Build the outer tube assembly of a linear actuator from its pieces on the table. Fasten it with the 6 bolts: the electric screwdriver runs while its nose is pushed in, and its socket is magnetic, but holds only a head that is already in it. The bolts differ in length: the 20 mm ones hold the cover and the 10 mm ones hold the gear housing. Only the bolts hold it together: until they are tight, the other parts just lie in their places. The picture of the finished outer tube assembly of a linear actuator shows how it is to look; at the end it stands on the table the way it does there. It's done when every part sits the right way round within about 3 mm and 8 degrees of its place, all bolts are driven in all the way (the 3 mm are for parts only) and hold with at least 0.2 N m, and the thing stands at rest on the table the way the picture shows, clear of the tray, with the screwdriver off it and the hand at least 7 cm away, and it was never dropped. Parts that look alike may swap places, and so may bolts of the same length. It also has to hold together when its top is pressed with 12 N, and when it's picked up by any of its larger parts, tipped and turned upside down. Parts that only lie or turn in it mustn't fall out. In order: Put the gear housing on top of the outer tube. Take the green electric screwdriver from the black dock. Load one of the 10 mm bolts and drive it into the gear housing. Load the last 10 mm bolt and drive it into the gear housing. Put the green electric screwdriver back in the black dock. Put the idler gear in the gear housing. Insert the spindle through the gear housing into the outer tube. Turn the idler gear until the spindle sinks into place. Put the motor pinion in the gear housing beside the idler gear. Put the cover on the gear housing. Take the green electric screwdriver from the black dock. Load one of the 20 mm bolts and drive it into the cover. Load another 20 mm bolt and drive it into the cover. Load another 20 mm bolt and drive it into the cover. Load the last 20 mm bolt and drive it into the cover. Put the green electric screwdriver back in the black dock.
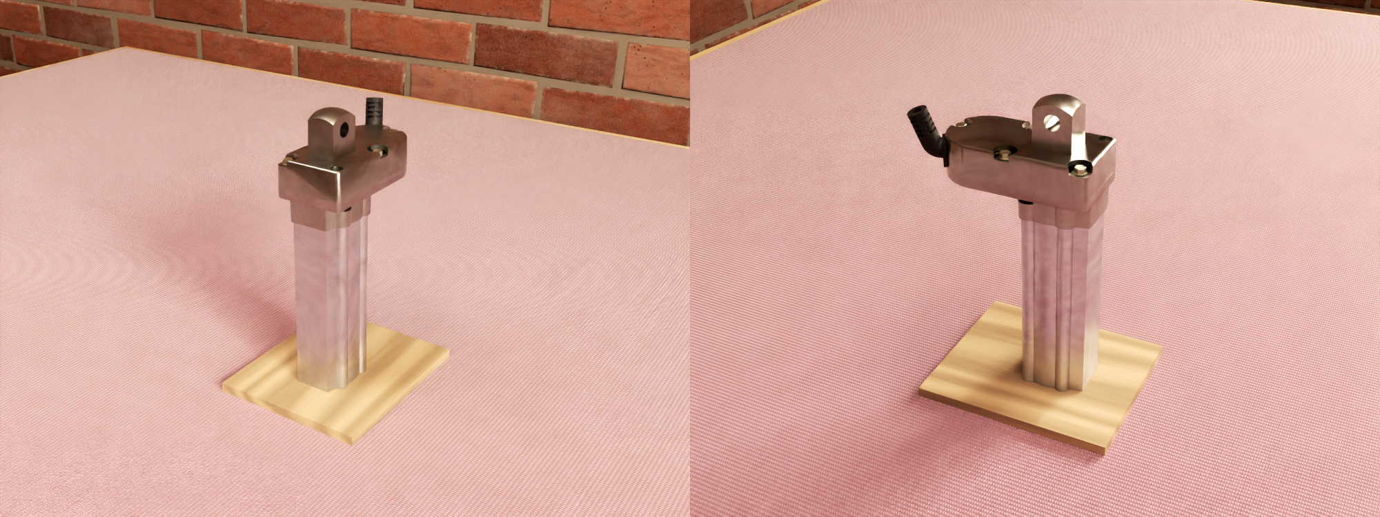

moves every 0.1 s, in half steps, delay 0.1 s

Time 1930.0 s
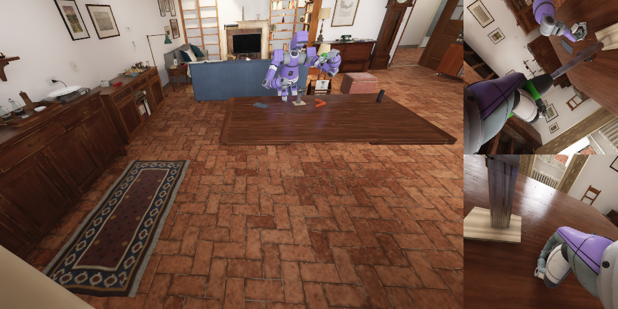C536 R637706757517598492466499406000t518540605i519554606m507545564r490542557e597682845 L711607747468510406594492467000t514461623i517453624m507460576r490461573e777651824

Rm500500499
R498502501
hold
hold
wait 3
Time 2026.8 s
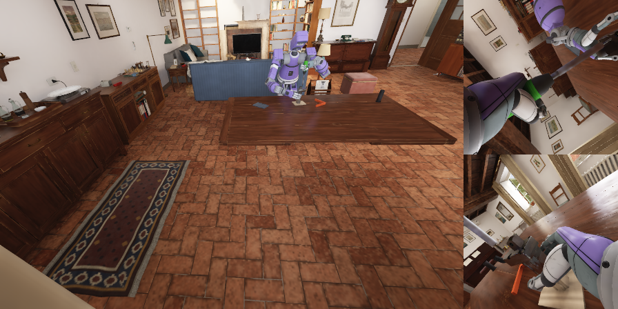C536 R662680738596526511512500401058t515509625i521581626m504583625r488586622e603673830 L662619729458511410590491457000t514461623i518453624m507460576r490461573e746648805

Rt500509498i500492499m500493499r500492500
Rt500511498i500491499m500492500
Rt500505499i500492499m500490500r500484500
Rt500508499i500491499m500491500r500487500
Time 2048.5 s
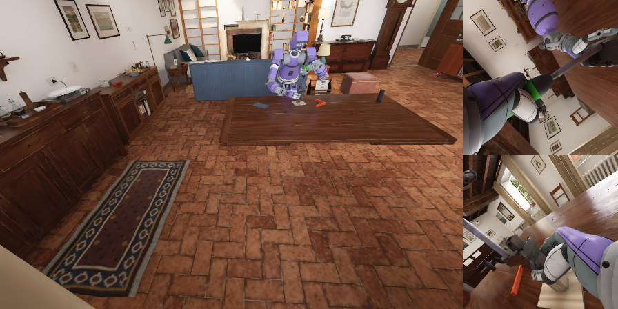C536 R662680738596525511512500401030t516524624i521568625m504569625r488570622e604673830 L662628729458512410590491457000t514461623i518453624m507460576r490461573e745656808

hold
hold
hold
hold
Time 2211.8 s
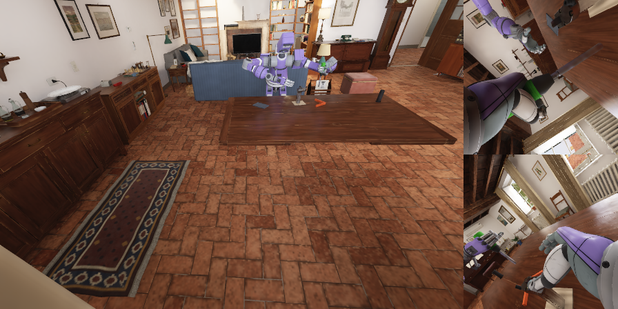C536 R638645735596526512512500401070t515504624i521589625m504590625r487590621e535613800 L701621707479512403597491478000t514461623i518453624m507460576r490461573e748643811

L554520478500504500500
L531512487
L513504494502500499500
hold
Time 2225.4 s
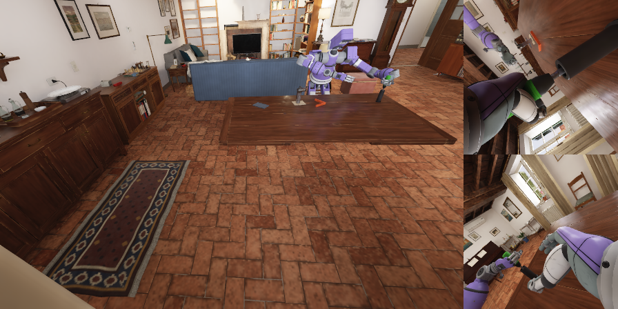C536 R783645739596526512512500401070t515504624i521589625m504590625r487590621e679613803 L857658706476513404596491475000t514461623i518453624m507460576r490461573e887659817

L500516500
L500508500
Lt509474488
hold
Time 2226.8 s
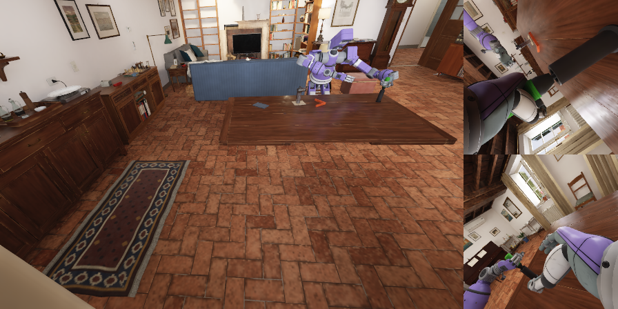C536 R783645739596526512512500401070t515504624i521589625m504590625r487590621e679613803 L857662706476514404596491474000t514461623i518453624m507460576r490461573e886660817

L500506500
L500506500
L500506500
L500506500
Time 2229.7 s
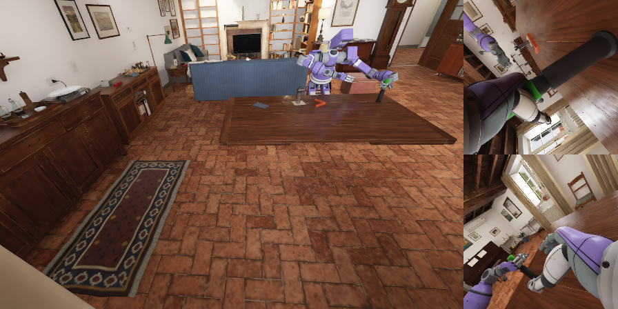C536 R783645739596526512512500401070t515504624i521589625m504590625r487590621e679613803 L857665706476514404596490474025t516477628i516427629m505448607r489459594e885662817

Lt501517495i503489497m500481500
Lt500510497r501487498
L500500500498500501500t500503499m500497500r500491499
hold
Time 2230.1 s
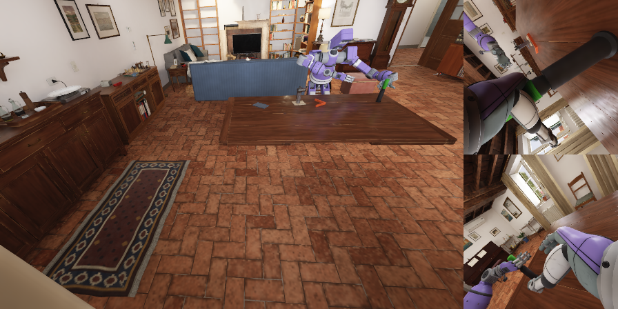C536 R783645739596526512512500401070t515504624i521589625m504590625r487590621e679613803 L857665706476514404596491474096t515513622i521396625m504395625r487400623e885662817

hold
hold
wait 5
L504500507
L507496523
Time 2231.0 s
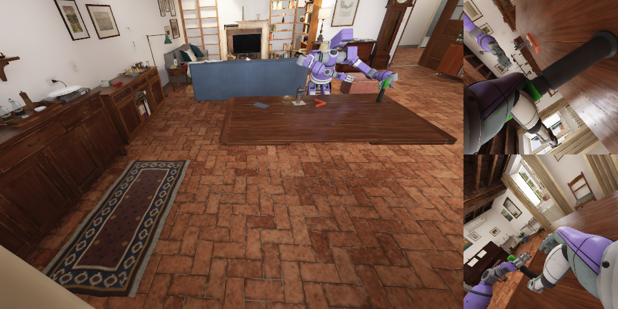C536 R783645739596526512512500401070t515504624i521589625m504590625r487590621e679613803 L857665706476514404596491475096t515512623i521395624m504394625r487393622e885662817

L514492547
L518488569
L523486587
L525484595e529498590
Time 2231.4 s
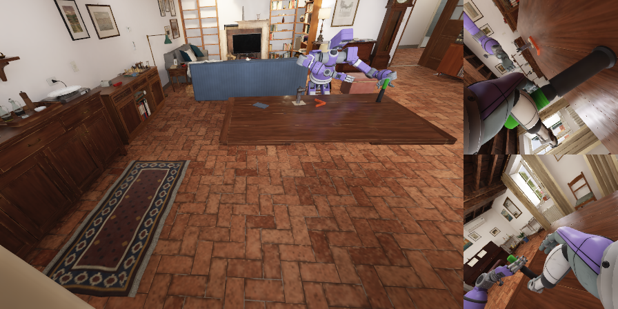C536 R783645739596526512513500401070t515504624i521589625m504590625r487590621e679613803 L859664715476514404596491475096t515512623i521395624m504394625r487393622e890662827

L525474590
L520458577
L514450556
L509452531
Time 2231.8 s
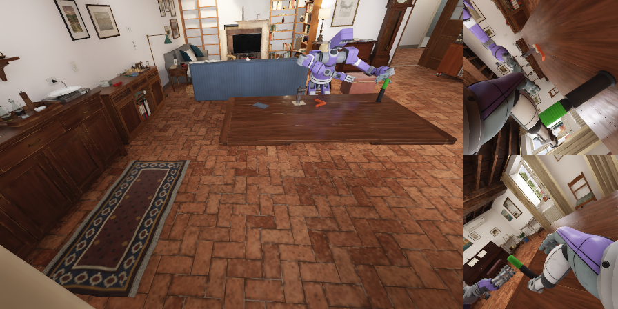C536 R783645739596526512512500401070t515504624i521589625m504590625r487590621e679613803 L864658734476514404596491475096t515512623i521395624m504394625r487393622e896660845

L504462513
hold
hold
hold
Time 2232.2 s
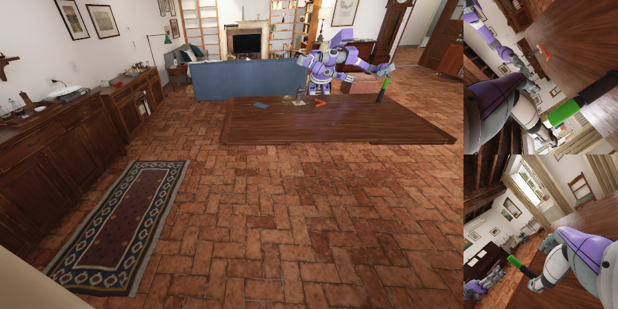C536 R783645739596526512512500401070t515504624i521589625m504590625r487590621e679613803 L865650739476514404596491475096t515512623i521395624m504394625r487393622e897658848

hold
hold
hold
hold
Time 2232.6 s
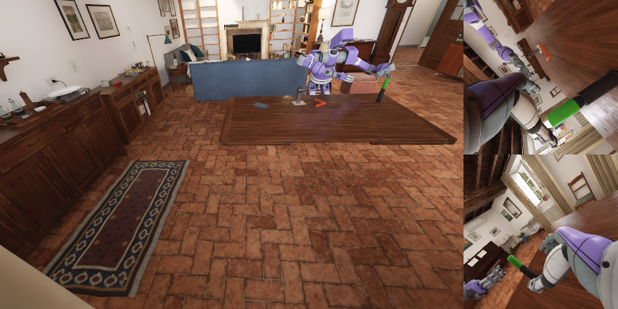C536 R783645739596526512512500401070t515504624i521589625m504590625r487590621e679613803 L865651738476513404596491475096t515512623i521395624m504394625r487393622e897658848

hold
hold
hold
hold
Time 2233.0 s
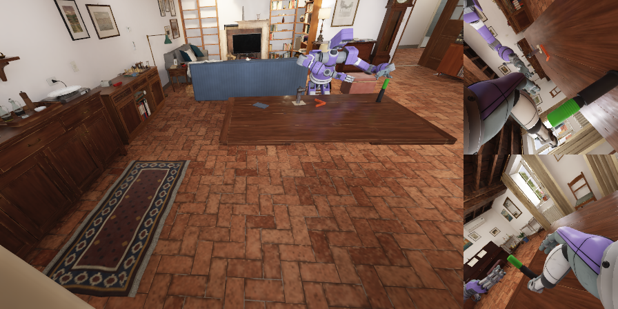C536 R783645739596526512512500401070t515504624i521589625m504590625r487590621e679613803 L865651738476513404596491475096t515512623i521395624m504394625r487393622e897658848

done
